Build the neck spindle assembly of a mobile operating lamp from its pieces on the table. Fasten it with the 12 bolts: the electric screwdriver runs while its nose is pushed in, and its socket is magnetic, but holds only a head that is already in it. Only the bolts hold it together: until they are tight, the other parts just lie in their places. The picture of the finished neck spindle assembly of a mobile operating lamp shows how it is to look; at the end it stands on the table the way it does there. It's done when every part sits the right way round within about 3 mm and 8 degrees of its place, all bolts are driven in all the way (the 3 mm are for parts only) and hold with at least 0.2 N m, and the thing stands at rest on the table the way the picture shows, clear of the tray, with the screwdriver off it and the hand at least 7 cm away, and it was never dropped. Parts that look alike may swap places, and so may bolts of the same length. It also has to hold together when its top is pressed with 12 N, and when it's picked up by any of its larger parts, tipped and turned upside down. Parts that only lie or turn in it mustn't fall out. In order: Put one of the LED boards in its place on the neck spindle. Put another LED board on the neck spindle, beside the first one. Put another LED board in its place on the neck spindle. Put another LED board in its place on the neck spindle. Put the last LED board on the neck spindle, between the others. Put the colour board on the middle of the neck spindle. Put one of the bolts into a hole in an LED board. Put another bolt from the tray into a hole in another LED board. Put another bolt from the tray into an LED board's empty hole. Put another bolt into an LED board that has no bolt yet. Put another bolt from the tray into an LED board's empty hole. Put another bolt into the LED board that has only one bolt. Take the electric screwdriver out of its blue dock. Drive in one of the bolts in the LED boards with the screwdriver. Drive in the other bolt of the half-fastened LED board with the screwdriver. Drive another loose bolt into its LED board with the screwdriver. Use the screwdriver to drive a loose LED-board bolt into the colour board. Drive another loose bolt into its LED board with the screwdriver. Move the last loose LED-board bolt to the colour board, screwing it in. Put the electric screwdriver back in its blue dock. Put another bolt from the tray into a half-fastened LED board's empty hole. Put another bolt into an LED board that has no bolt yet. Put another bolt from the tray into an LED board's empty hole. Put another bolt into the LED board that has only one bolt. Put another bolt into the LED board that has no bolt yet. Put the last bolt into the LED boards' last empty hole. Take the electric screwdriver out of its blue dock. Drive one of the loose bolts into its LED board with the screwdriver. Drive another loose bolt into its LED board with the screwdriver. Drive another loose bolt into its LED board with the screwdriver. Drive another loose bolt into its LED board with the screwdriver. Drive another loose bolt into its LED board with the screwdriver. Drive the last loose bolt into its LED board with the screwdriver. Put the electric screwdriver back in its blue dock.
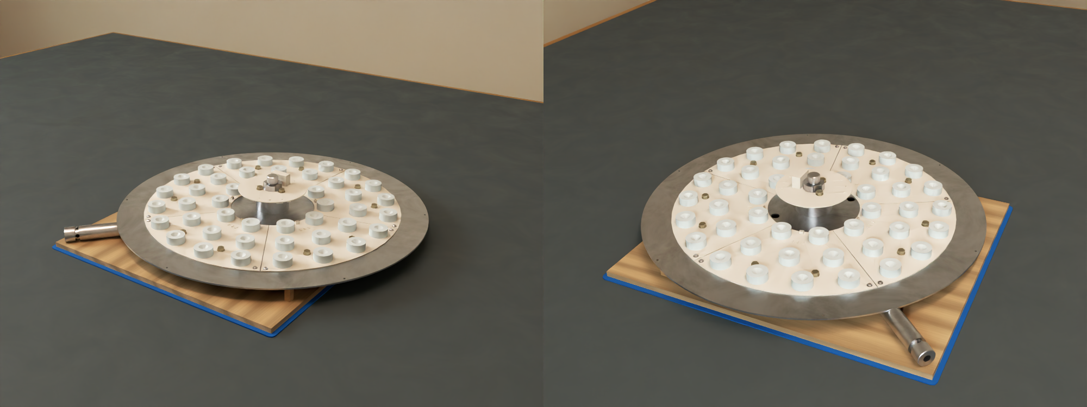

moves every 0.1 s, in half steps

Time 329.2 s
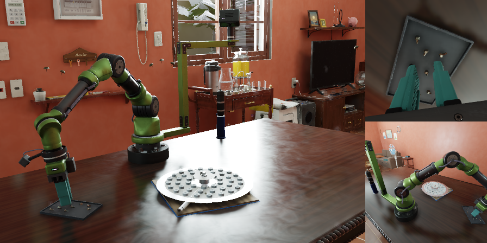C513 R412614502512599502481500598024e440520560

hold
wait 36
R500500500500502500486
R500504500500504500500
R500508500500506500500
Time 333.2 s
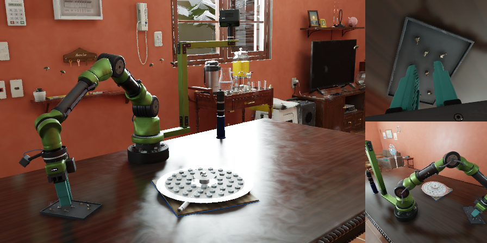C513 R412615502512599502483501599024e440520560

R500510500500506500500
R500508500500504500500
R500508500
R501508498500502500500
